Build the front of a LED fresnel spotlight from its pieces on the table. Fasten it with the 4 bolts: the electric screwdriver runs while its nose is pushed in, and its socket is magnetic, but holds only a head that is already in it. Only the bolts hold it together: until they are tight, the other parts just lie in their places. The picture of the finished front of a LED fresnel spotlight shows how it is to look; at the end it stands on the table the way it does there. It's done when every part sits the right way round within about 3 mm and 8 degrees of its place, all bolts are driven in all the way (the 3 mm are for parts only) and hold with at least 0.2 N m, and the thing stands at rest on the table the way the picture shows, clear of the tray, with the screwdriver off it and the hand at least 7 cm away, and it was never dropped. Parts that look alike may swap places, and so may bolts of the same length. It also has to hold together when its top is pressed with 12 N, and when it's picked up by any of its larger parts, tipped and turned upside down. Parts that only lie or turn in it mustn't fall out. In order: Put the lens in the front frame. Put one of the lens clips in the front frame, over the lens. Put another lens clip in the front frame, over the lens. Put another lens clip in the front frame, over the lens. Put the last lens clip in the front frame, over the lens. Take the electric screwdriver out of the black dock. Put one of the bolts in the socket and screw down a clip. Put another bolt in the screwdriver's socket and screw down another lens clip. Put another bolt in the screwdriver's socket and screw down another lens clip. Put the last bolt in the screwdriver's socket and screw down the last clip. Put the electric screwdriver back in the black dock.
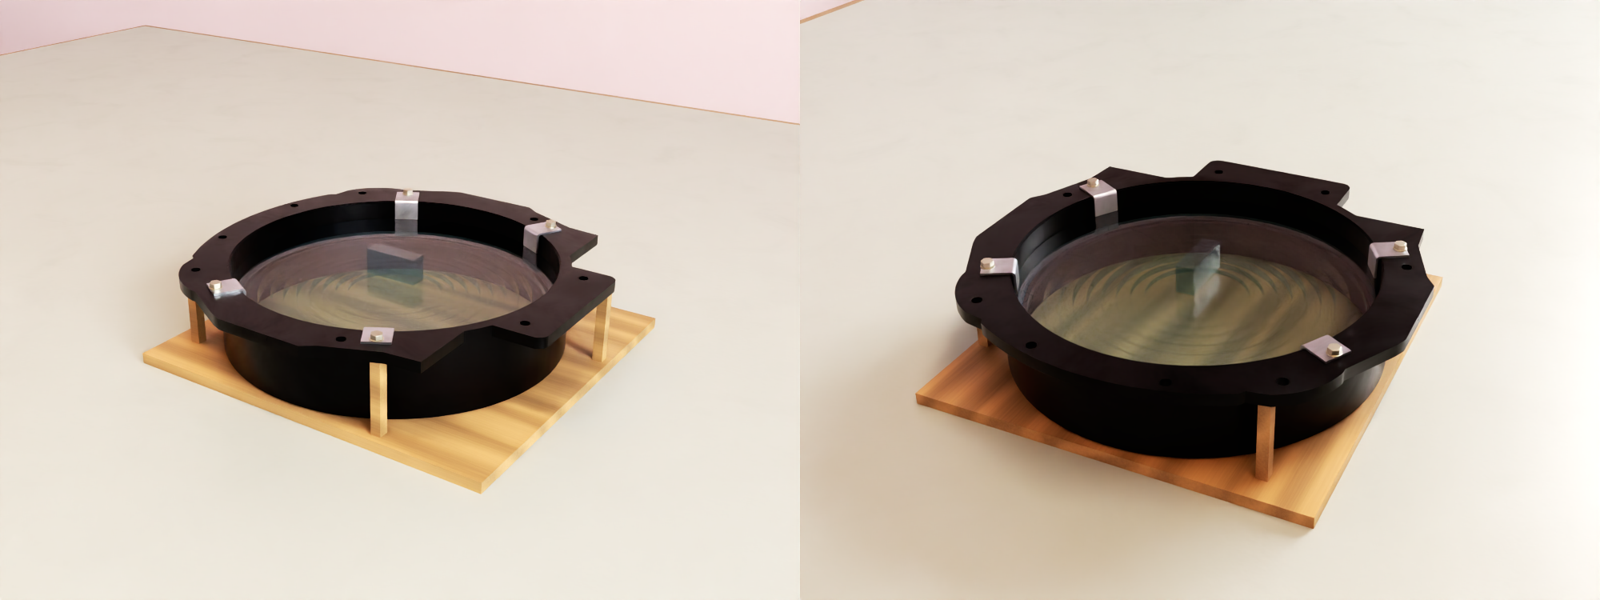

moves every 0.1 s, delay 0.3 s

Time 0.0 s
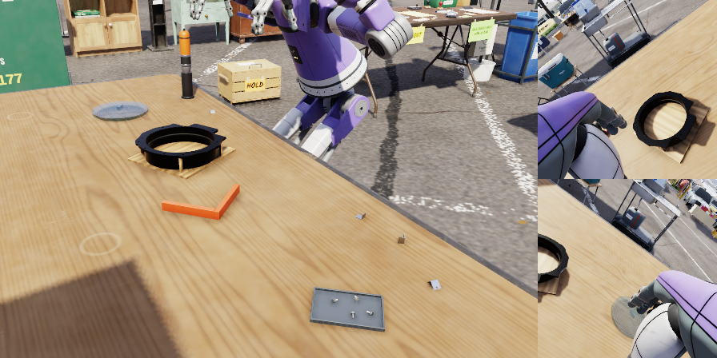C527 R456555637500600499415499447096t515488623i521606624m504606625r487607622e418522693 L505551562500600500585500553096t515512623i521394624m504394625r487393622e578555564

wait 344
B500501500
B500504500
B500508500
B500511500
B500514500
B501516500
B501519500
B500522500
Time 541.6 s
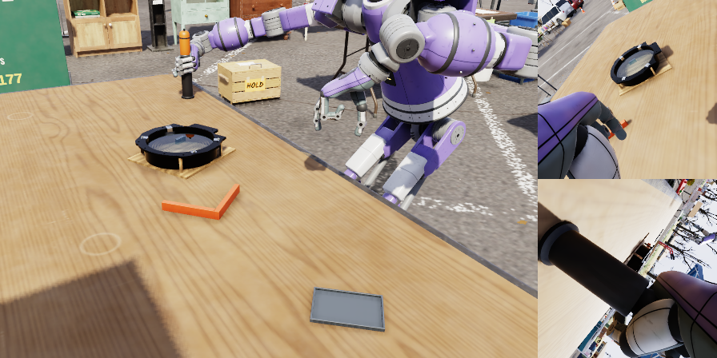C527 R414605663421514441561516422000t535554611i520534582m505536578r491531571e505570705 L539589485500600500595500469048t515496623i515411624m506456574r490460566e632549495

Rt492482496i499519497m500519502
Rm500514499r501516498
Rr500505498
hold
R501501501
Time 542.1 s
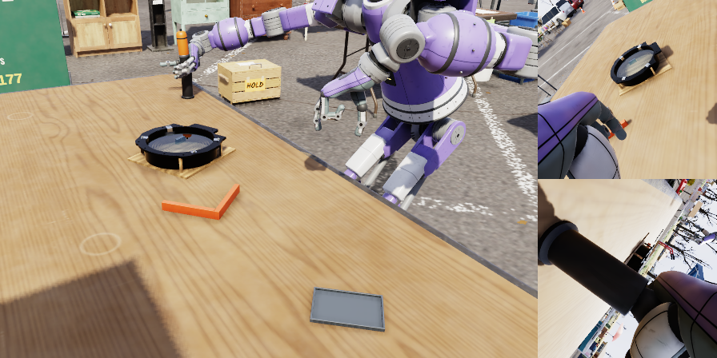C527 R414605663421514441561516422095t517490624i521604625m504598626r488603623e505569705 L539589485500600500595500469048t515496623i515411624m506456574r490460566e632549495

R505501504r500501500
R513501509
R523501515
R532501522
R537501527
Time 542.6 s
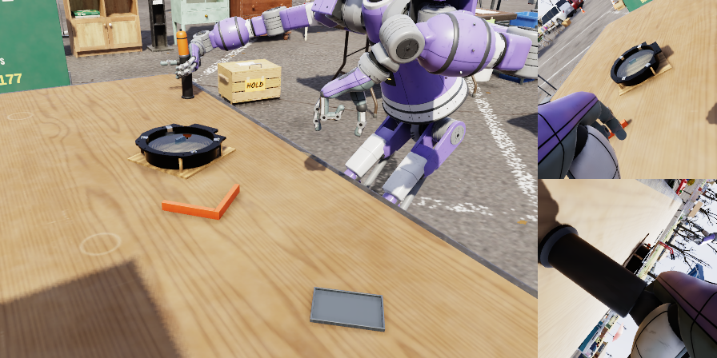C527 R416605665421514441561516422096t515488623i521604625m504606625r488607621e507567708 L539589485500600500595500469048t515496623i515411624m506456574r490460566e632549495

R537500527
R534500524
R527500519
R518500513
R510501507
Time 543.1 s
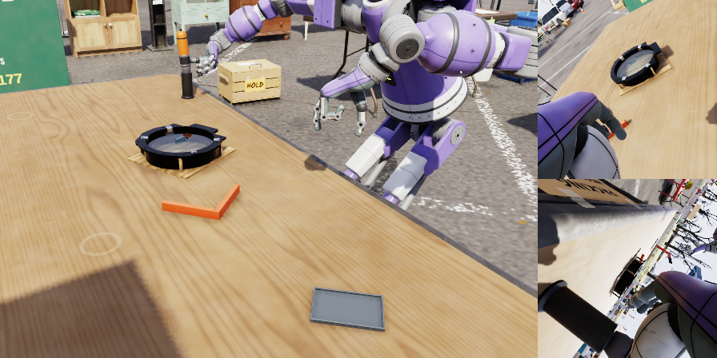C527 R432605676421514441561516422096t515488623i521604625m504606625r488607621e513551715 L539589485500600500595500469048t515496623i515411624m506456574r490460566e632549495

R504500502
hold
hold
hold
hold
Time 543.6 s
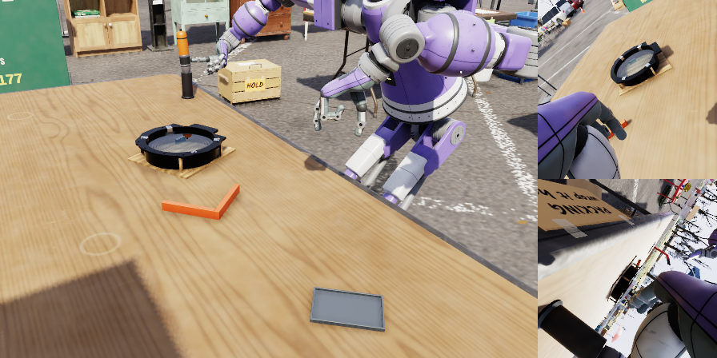C527 R438606681421514440561516422096t515488623i521604625m504606625r488607621e513543715 L539589485500600500595500469048t515496623i515411624m506456574r490460566e632549495

hold
hold
hold
hold
hold
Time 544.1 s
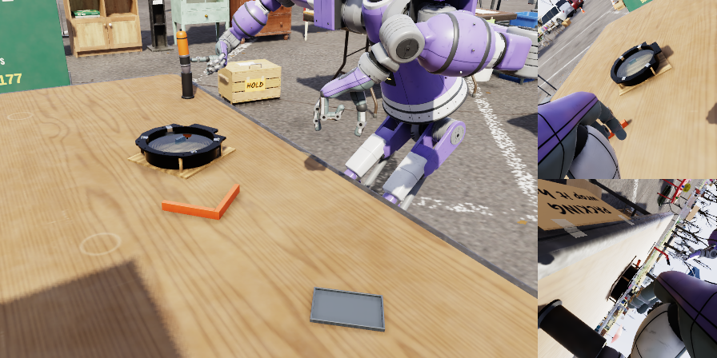C527 R438605681421514440561516423096t515488623i521604625m504606625r488607621e513543715 L539589485500600500595500469048t515496623i515411624m506456574r490460566e632549495

hold
hold
hold
hold
hold
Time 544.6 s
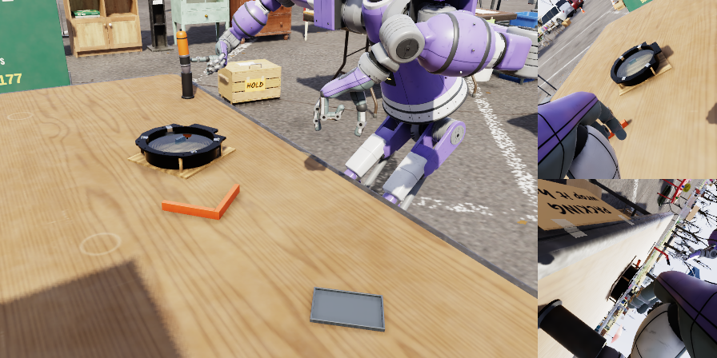C527 R438605681421514440561516423096t515488623i521604625m504606625r488607621e513543715 L539589485500600500595500469048t515496623i515411624m506456574r490460566e632549495

done
